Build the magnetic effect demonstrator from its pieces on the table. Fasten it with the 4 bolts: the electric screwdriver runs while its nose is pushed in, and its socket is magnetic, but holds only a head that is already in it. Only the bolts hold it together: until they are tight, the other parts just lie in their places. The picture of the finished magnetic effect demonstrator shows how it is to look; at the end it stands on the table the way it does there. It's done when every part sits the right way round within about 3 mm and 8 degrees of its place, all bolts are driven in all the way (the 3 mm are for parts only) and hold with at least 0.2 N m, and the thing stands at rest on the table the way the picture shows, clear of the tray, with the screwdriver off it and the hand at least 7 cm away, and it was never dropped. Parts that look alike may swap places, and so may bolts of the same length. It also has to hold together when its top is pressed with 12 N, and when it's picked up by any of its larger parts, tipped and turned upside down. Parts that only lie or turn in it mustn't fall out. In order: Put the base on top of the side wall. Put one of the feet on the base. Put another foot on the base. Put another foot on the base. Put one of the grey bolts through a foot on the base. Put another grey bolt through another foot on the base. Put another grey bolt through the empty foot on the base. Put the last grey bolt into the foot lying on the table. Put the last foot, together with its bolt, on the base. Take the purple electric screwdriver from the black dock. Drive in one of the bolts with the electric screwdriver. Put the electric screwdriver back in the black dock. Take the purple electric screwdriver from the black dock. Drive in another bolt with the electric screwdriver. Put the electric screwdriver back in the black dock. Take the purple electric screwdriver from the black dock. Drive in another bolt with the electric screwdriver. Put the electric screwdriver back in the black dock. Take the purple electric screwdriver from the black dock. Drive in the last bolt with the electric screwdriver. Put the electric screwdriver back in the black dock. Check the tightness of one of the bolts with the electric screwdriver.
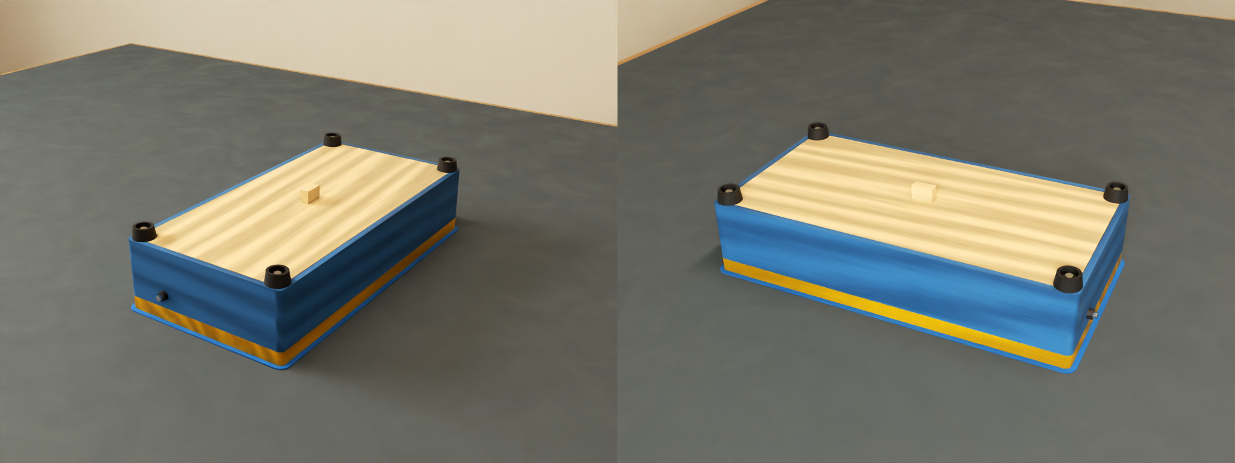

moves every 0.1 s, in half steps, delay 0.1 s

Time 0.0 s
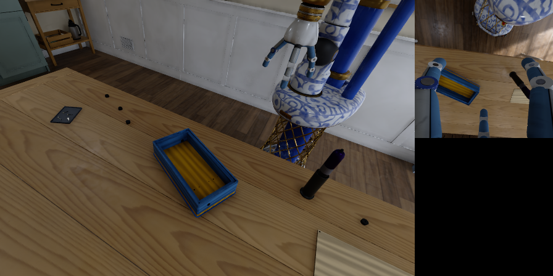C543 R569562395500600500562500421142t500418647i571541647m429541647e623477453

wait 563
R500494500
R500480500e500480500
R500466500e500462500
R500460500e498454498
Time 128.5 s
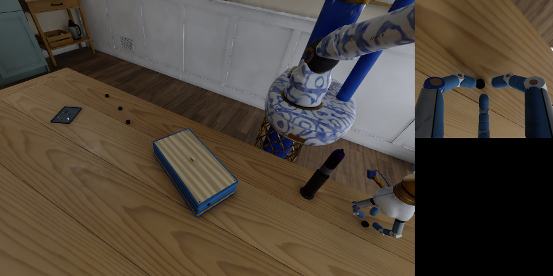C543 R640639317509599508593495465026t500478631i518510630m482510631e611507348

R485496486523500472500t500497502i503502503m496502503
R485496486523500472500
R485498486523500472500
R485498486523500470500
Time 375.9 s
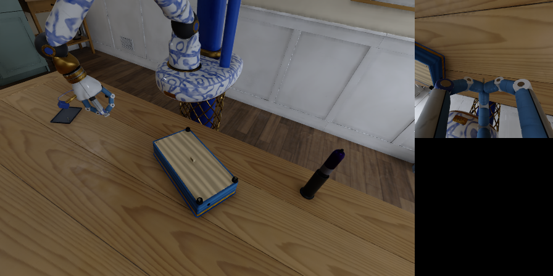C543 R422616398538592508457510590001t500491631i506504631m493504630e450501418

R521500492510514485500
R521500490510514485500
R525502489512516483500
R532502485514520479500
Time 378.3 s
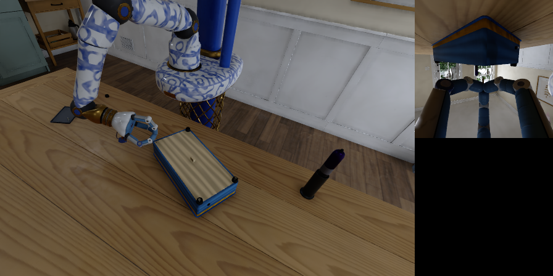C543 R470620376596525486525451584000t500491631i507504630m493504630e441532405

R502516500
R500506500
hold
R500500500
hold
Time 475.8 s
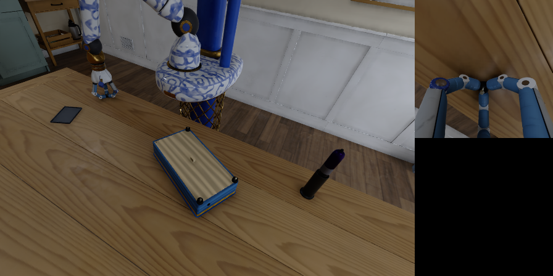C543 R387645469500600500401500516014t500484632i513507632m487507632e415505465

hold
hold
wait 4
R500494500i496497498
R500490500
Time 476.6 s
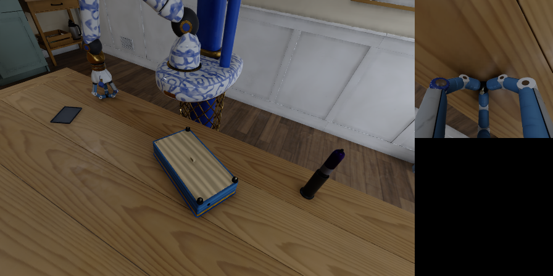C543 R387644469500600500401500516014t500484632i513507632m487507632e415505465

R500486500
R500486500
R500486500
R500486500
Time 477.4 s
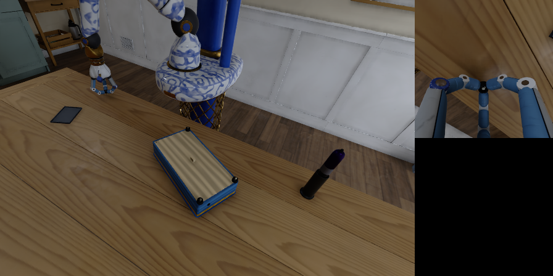C543 R388637468500600500401500516014t500484632i513506632m487507632e420499463

R512474483m504496497
R514472483
R514472483
R514470483
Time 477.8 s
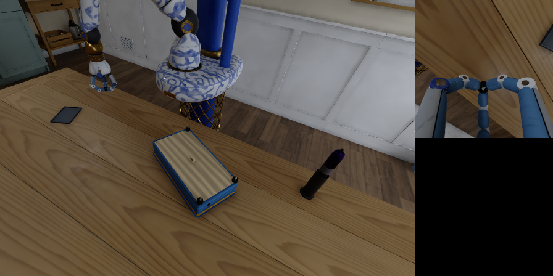C543 R390631465500600500401500516014t500484632i513506632m487507632e425494461

R516472484
R516472482
R514472481
R516472480
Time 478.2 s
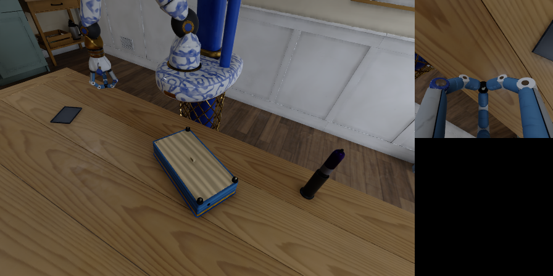C543 R394625461500600500401500516014t500484632i513506632m487507632e431490458

R518472478
R519472476
R523474470
R530478465i497497498
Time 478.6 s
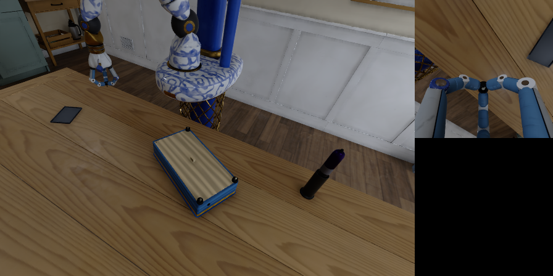C543 R398619456500600500401499516014t500484632i513506632m487506632e438485456

R534486459
R537494456
R537500456
R535500455
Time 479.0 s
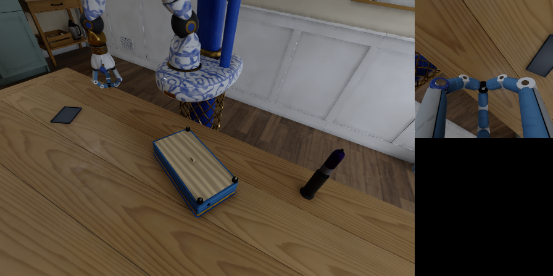C543 R405618447500600500401499516014t500484632i513506632m487506632e444483451

R535498455
R535498455
R535500455
R537500454
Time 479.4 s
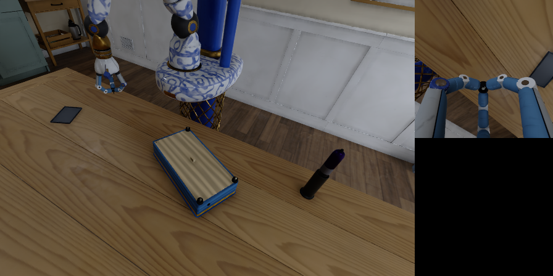C543 R413617437500600500401499516014t500484632i513506632m487506632e449482446

R537498454
R537498454
R539498454m505497497
R539496456
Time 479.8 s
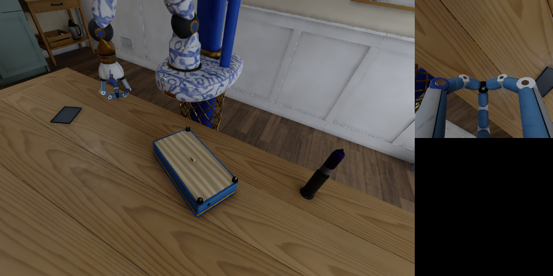C543 R421617427500600500401499516014t500484632i513506632m487506632e455482441

R541496456
R541498458m504497497
R539500458
R539500458
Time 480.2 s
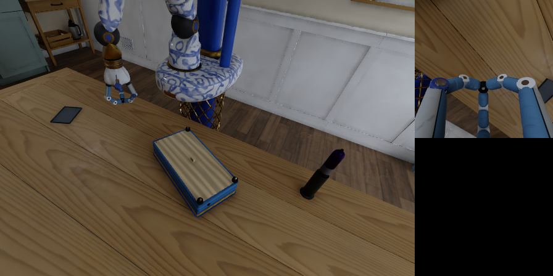C543 R429617418499600501401499516014t500484632i513506632m487506632e461481437

R539498458
R539498458
R539498458
R541500458
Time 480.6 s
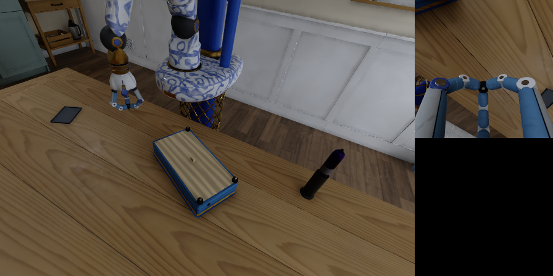C543 R437617408499600501401499516014t500484632i513506632m487506632e467482433

R540500460
R540500460
R538500460
R539500458
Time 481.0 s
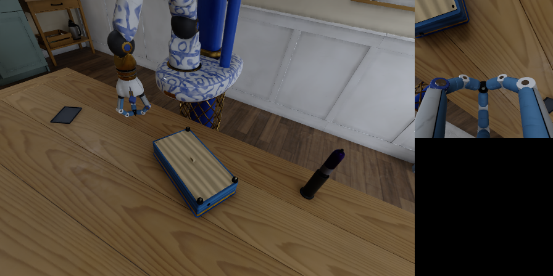C543 R446617400499600501401499516014t500484632i513506632m487506632e472483430

R541502458
R543502458
R543500458
R543498458
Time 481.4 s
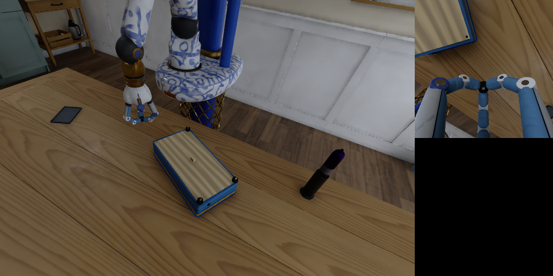C543 R454617391499600501401499516014t500484632i513506632m487506632e478485426

R541500456m504497498
R541504458
R536512462
R534520465
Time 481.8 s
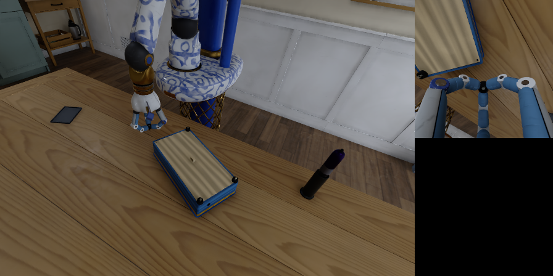C543 R463618382499600501401499516014t500484632i513506632m487506632e484488422

R525522472
R520520480
R511512489
R504504496
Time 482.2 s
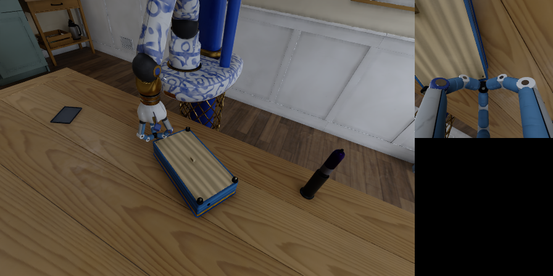C543 R467622377499600501401499516014t500484632i513506632m487506632e486491417

Ri496498498
hold
R500500500
hold
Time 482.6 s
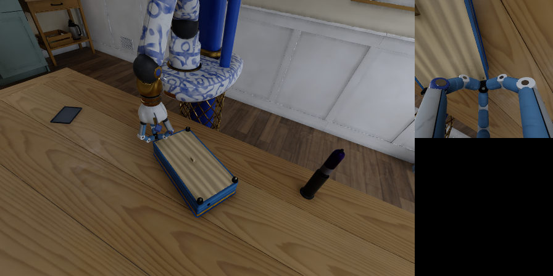C543 R467622377500600500401499516014t500484632i513506632m487506632e486491417

hold
hold
hold
hold
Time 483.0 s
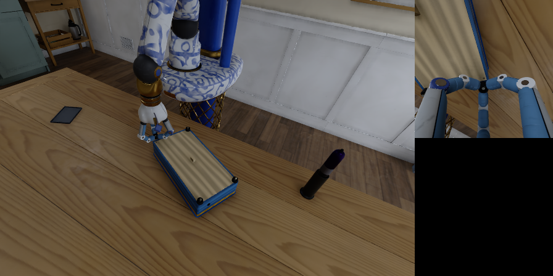C543 R467622377500600500401499516014t500484632i513506632m487506632e486491417

hold
hold
hold
hold
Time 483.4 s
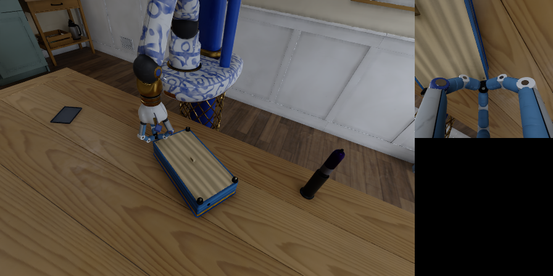C543 R467622377500600500401499516014t500484632i513506632m487506632e486491417

Ri496498497
hold
hold
R500506498
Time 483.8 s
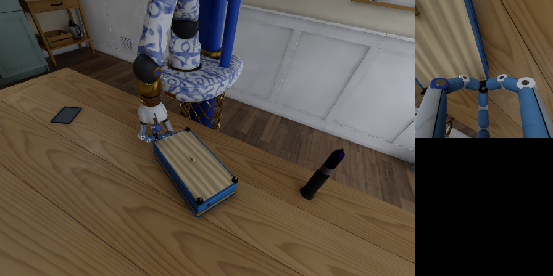C543 R467622377500600500401499516014t500484632i513506632m487506632e486491417

R500512496
R500512496
R498510500
R498506502
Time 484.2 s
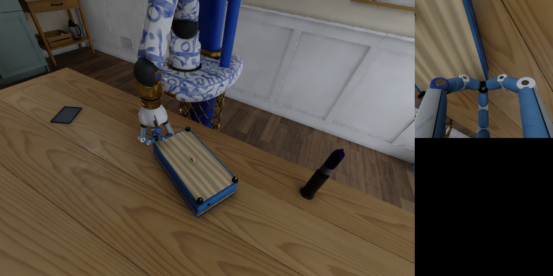C543 R467625376499600500401499516014t500484632i513506632m487506632e485493416

R498504502
R500504502
R500506504
R500506502i496498498
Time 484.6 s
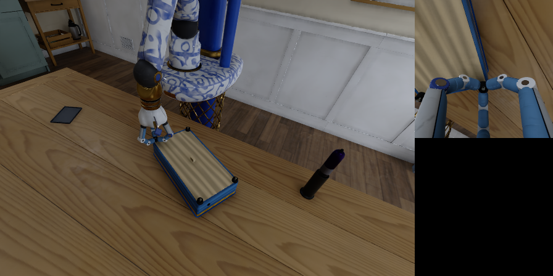C543 R467626377500600500401499516014t500484632i513506632m487506632e485494415

R502506500
hold
hold
hold
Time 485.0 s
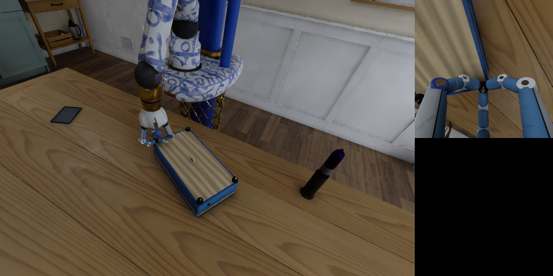C543 R467627377499600500401499516014t500484632i513506632m487506632e485494415

hold
hold
hold
hold
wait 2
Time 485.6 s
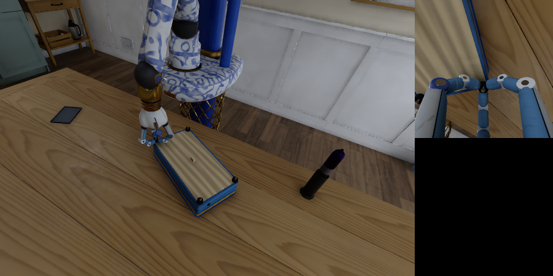C543 R467627377500600500401499516014t500484632i513506632m487506632e485494415

hold
hold
R500502500
R500506500m505498497
R500508500
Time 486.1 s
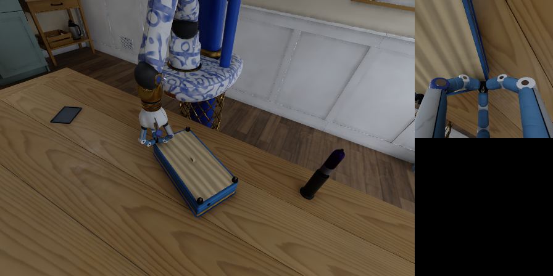C543 R467628377500600500401499516014t500484632i513506632m487506632e485494414

R498506500
R498502498
hold
hold
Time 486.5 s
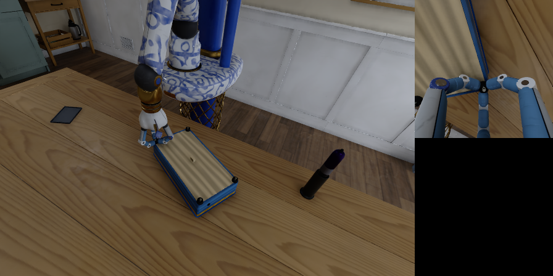C543 R467628376500600500401500516014t500484632i513506632m487507632e485495414

R502500500
hold
R502502502m504497497
R500502504i496498497
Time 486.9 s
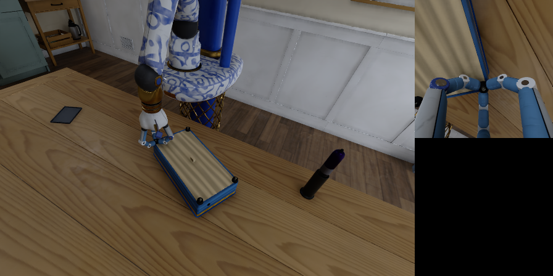C543 R467628377499600500401499516014t500484632i513506632m487507632e485495414

hold
hold
R498498500
hold
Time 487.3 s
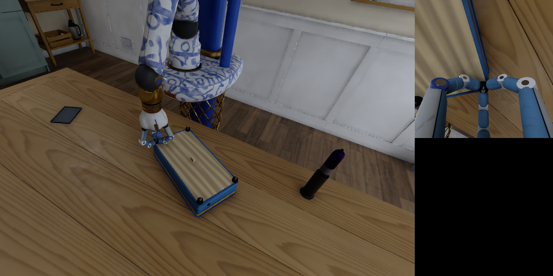C543 R467629377500600500401499516014t500484632i513506632m487507632e485495414

R498500498
R500500498
R500498500
R500496500
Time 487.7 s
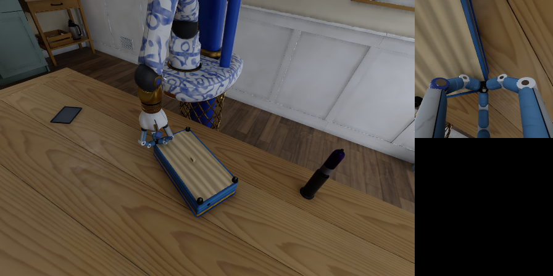C543 R467628377500600500401499516014t500484632i513506632m487507632e485495414

R500494500
R502492500
hold
hold
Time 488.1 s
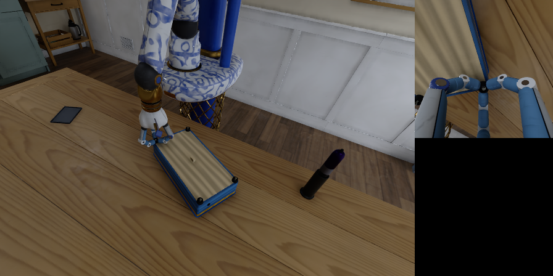C543 R467627377499600500401499516014t500484632i513506632m487507632e485494414

hold
hold
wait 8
R500502500
R500506500m504498497
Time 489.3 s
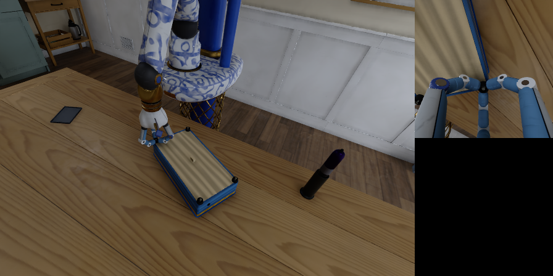C543 R467627377500600500401499516014t500484632i513506632m487507632e485494414

R498508500
R498506500t500502499i497499499m503498499
Rt500501500i499500500m501499500
Rt500499500i501500500m499500500
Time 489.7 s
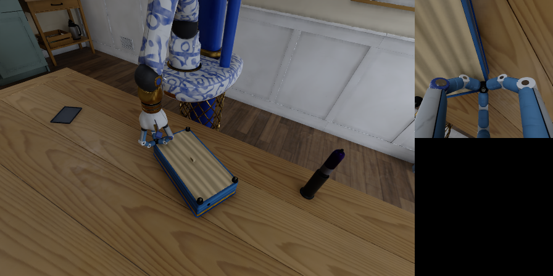C543 R467629377500600500401500516014t500484632i513506632m487507632e485495413

Rt500498500i502501500m499501500
Rt500497500m498501500
Ri502501500m498501500
hold
Ri502502500m499501500
Rt500497500i503503500m497503500
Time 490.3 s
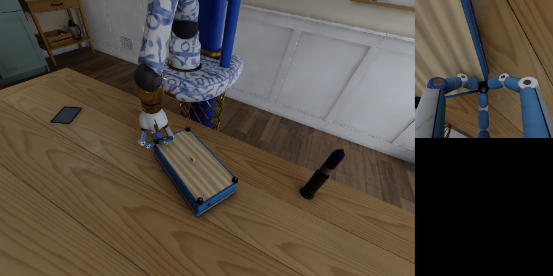C543 R467629377500600500401499516020t500481632i516508632m484508633e485495413

Ri503503500m497503500
hold
hold
R500496500
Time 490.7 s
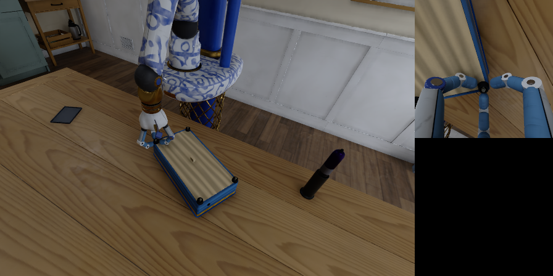C543 R467629377500600500401499516027t500479632i519510632m481511633e485495413

R500488500
R500478500
R500464500
R500458498
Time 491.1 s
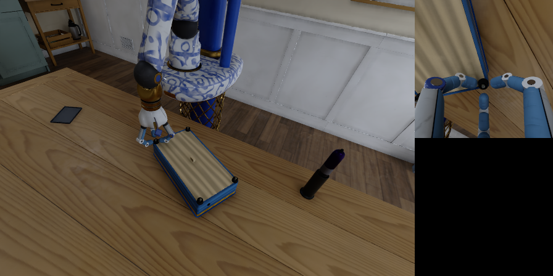C543 R467624377500600500401500516027t500479632i519511632m481511633e485493416

R500466500
R500478500
hold
R500496500
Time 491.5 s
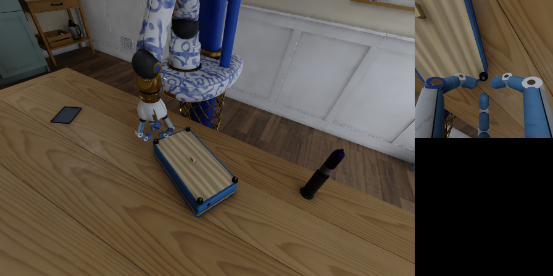C543 R467619376500600500401500516027t500478632i519511632m481511633e486490419

hold
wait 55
B500504500
B499509500
R502500498 B498515500
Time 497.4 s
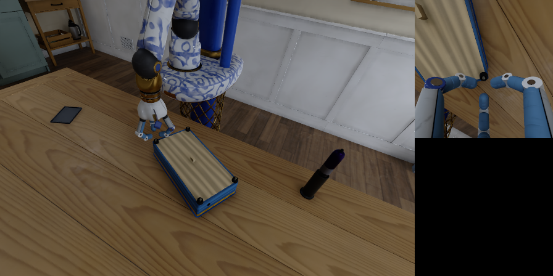C543 R468619376500600500401500516027t500478632i519511632m481511633e488490419

B498520500
B498525500
B497530500
B496534500
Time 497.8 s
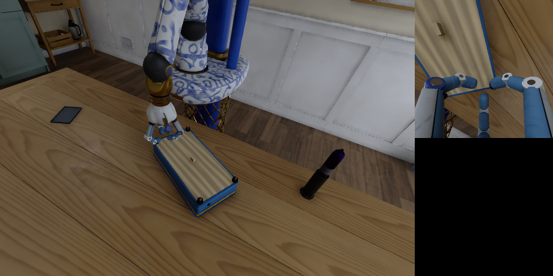C543 R478619371500600500401500516027t500478632i519511632m481511633e498490415

B496539500
B496542500
B496545500
B495547500
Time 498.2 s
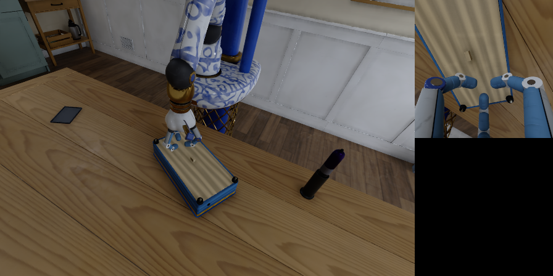C543 R494619365500600500401500516027t500478632i519511632m481511633e514490407

B495549500
B495550500
B495550500
B495549501
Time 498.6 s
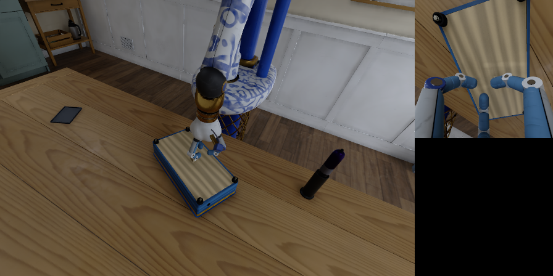C543 R514619356499600500401499516027t500478632i519511632m481511633e533490399

B495549501
B495547500
B495545500
B496541500
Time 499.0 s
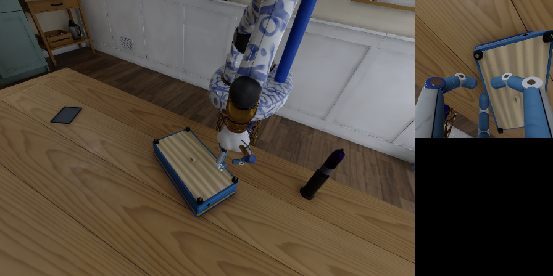C543 R533619348499600500401499516027t500478632i519511632m481511633e552490391

B496538500
B497534500
B497530500
B497524500
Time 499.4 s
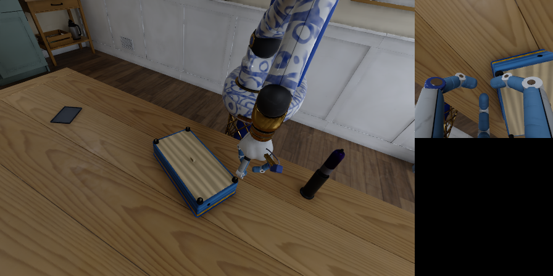C543 R546619342499600500401499516027t500478632i519511632m481511633e565490385

B498519500
B499514500
B499508500
hold
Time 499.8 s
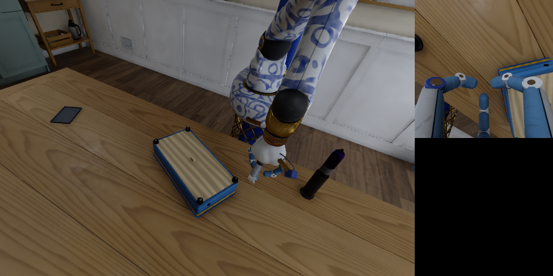C543 R552619340499600500401499516027t500478632i519511632m481511633e571490383

hold
hold
hold
hold
